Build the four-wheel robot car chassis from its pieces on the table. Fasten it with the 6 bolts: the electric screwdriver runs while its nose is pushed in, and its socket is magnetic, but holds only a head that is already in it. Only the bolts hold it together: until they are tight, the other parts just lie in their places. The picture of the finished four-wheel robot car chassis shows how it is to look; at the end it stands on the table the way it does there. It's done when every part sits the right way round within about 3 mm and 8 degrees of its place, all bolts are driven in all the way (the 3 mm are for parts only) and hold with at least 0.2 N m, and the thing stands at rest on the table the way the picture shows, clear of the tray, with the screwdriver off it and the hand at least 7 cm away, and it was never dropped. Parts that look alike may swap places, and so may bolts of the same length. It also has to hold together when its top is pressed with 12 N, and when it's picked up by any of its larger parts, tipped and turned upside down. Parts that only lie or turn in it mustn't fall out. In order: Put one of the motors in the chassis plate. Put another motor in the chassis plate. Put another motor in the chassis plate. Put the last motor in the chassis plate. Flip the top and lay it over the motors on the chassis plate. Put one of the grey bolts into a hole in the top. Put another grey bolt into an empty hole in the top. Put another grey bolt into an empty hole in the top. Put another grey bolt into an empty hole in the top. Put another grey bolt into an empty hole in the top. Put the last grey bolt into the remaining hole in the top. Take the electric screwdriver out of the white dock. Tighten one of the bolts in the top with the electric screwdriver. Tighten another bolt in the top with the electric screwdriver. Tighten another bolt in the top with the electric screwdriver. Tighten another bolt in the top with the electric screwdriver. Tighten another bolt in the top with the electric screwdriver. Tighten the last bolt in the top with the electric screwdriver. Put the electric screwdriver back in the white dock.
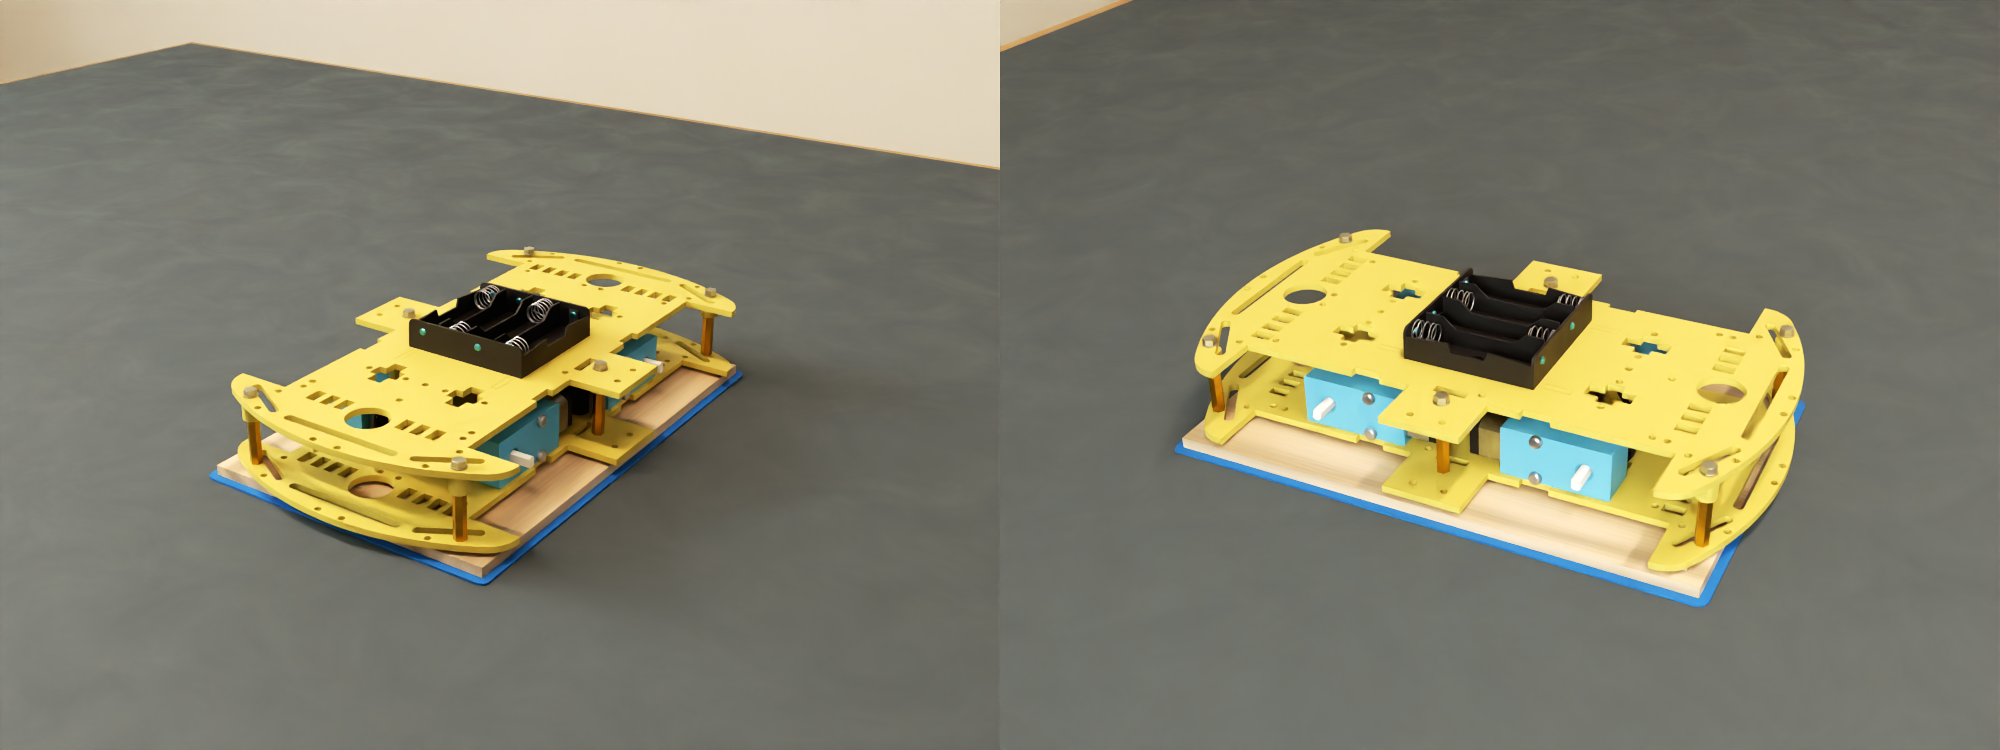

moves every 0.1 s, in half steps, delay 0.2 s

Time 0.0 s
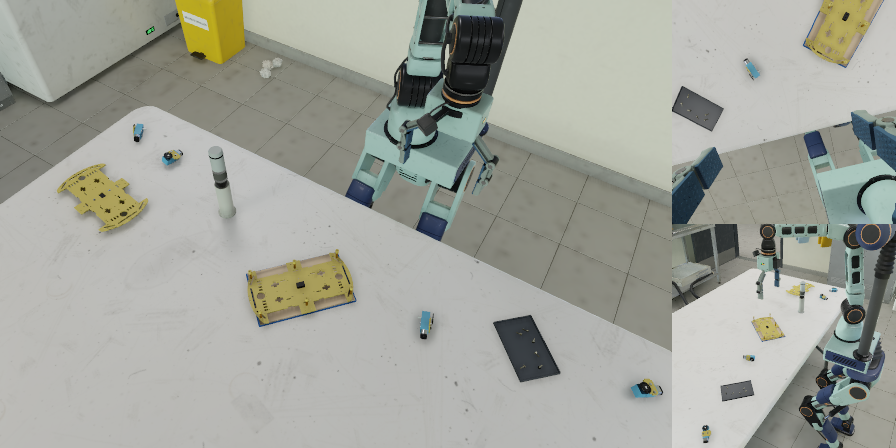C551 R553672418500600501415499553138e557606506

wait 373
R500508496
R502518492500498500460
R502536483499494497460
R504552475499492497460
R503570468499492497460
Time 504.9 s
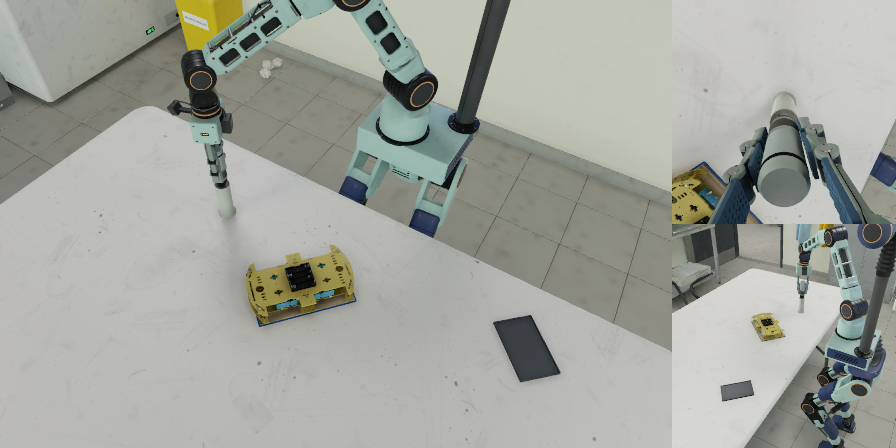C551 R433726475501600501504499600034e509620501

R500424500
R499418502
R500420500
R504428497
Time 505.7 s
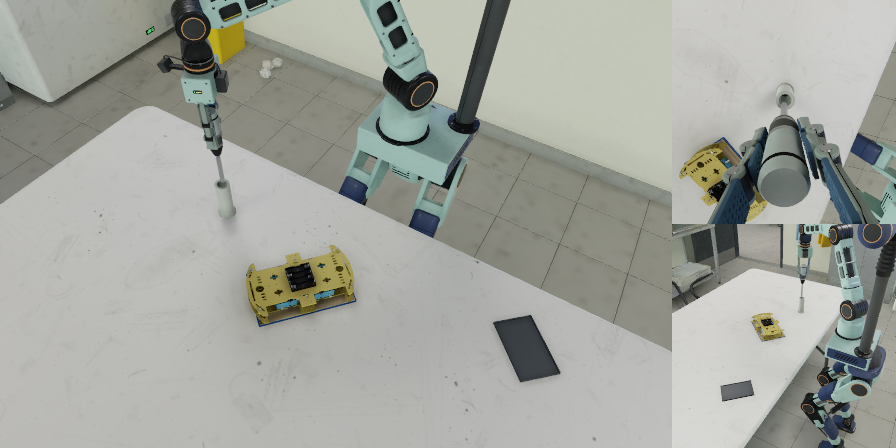C551 R436698473501600500504500600034e517615504

R561518440
R566524435
R569526434
R571526434
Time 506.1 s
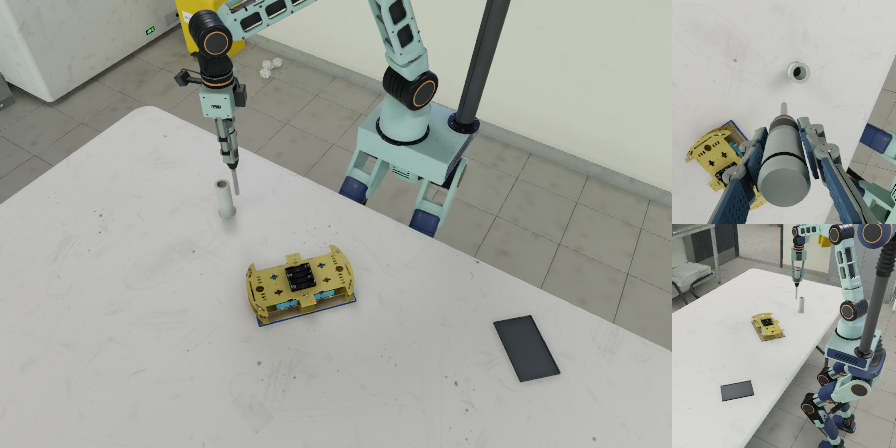C551 R446701462500600501504499600034e522613503

R571526434
R569528434
R566530435
R565530437
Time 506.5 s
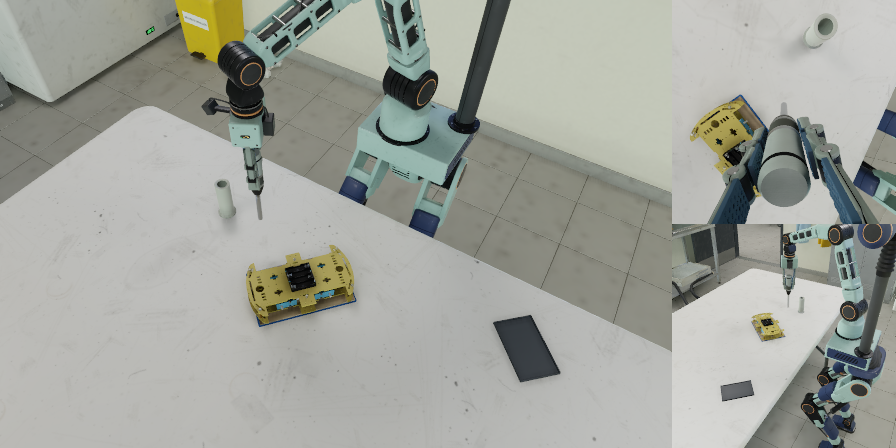C551 R463708446500600501504499600034e528612500

R559526443
R551524455
R536520469
R518512483
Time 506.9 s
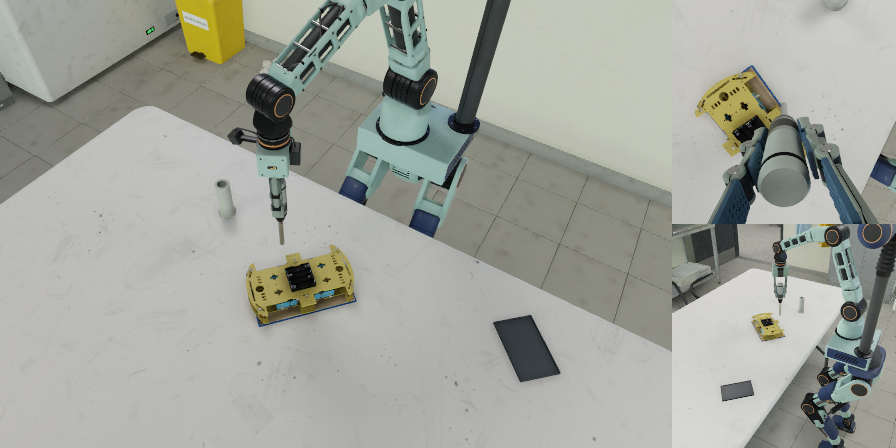C551 R476715434501600501504499600034e530613495

R509506491
hold
hold
hold
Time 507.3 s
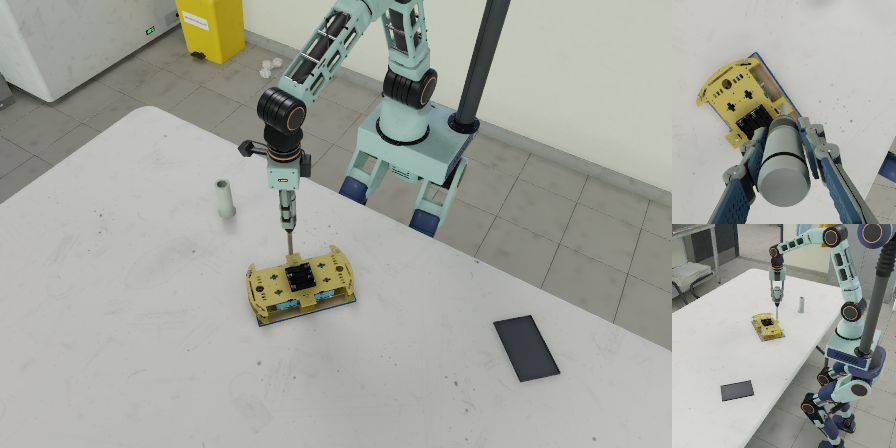C551 R479717431501600501504499600034e531613494

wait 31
R501498498
R505498496
R509498491
R511500488
R509504487
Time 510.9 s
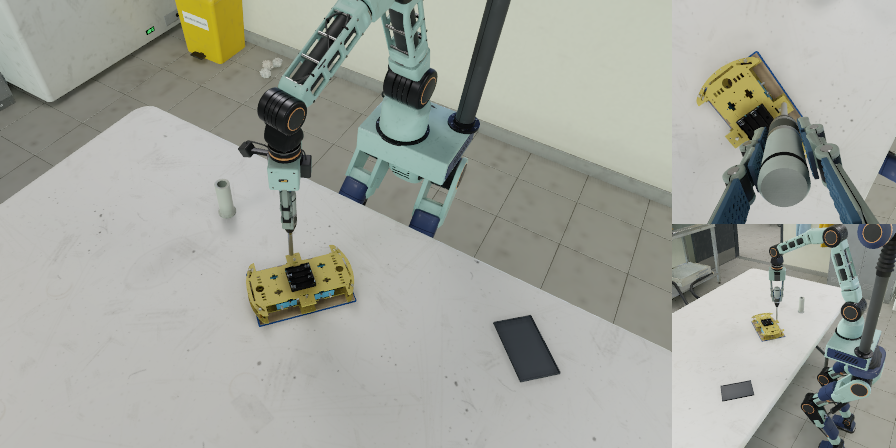C551 R480717430501600501504499600034e531613494

R504506493
R500508500
R498506504
R498510504
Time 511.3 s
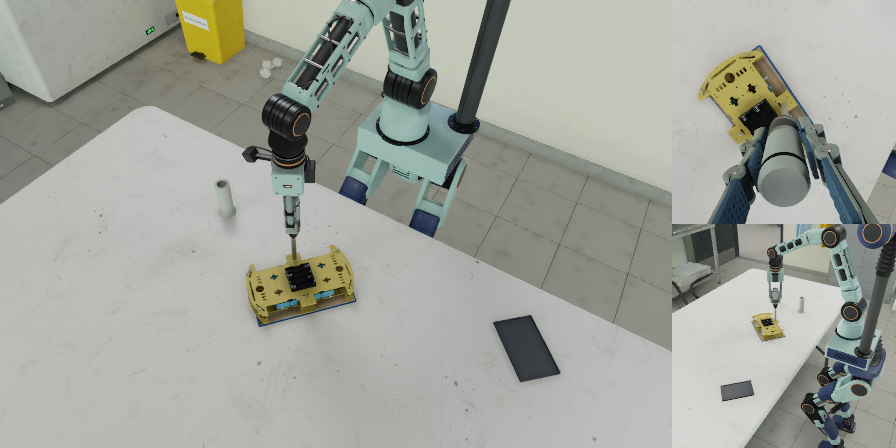C551 R481718428501600501504499600034e531614492

R496512503
R495512504
hold
R497510505
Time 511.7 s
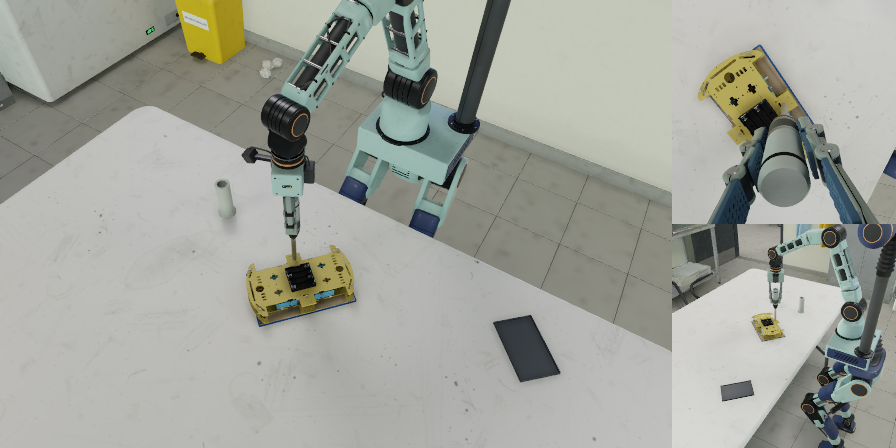C551 R481719428501600500503500600034e530614492

hold
R498510504
hold
hold
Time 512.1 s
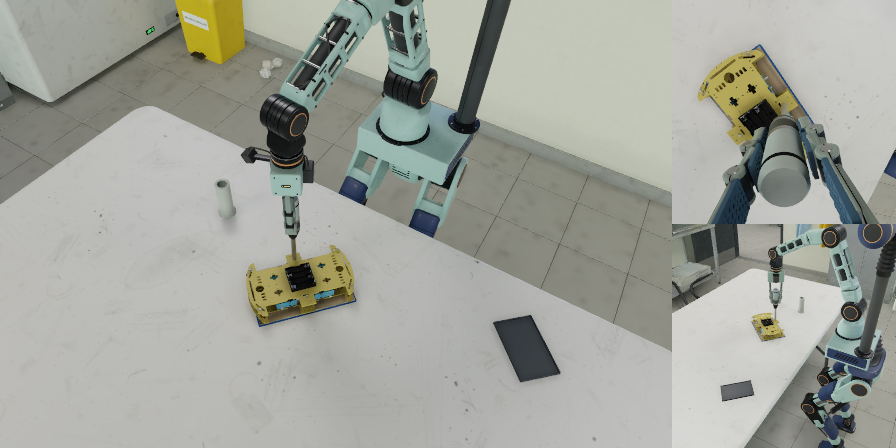C551 R481719429502600499504501600034e530614493

hold
hold
R498512504
R499512502
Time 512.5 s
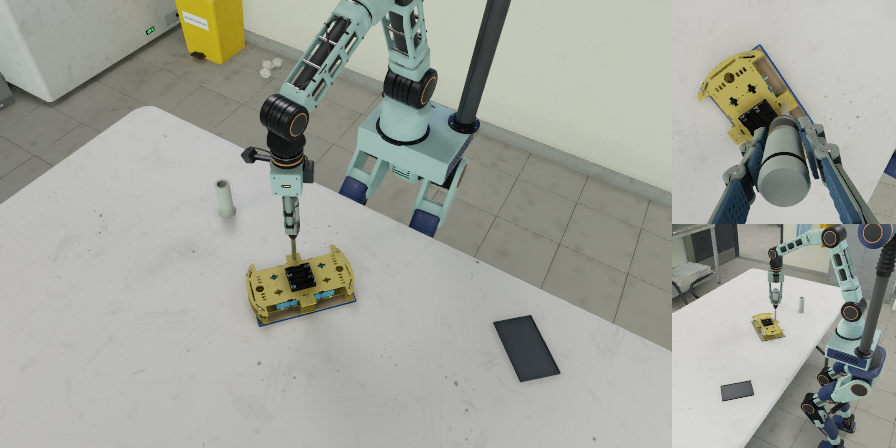C551 R481719429502600500504500600034e530614492

hold
R499512502
R499512502
R500514500
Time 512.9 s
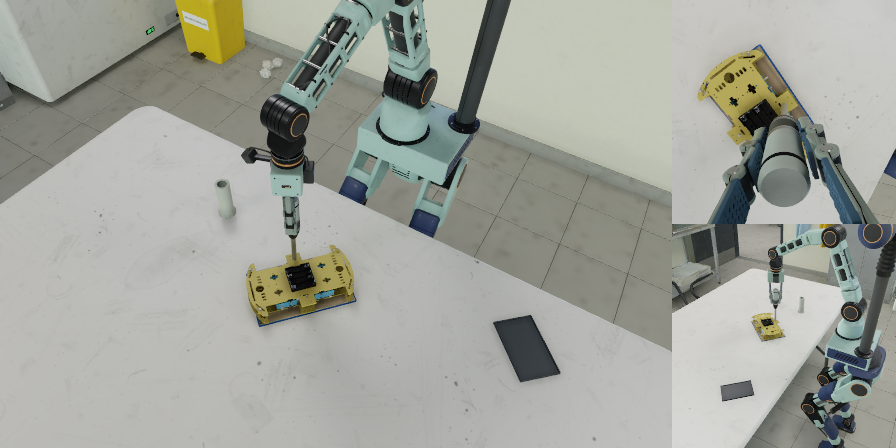C551 R481719428502600500504500600034e530614492

hold
hold
hold
R500514500
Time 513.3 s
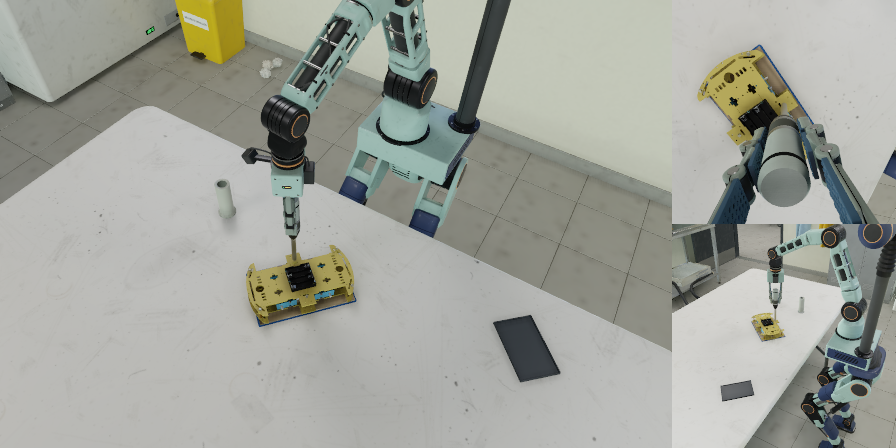C551 R481719428501600500504500600034e530614492

hold
hold
R499516502
hold
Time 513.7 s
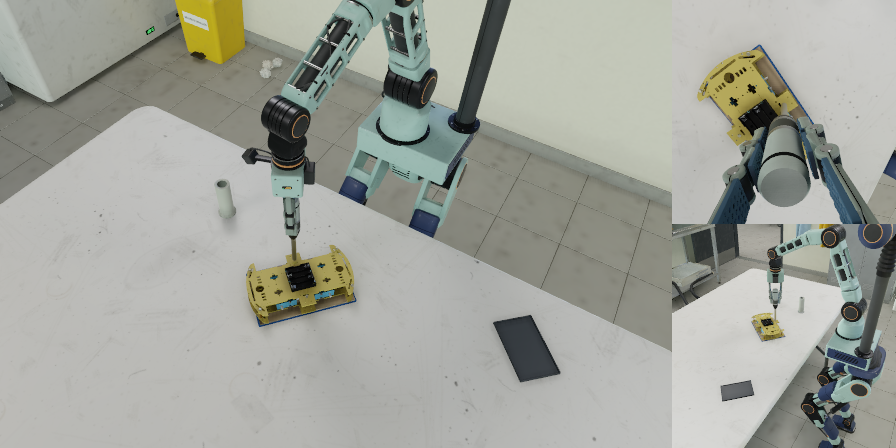C551 R481719428501600501504499600034e530614492

hold
hold
hold
hold
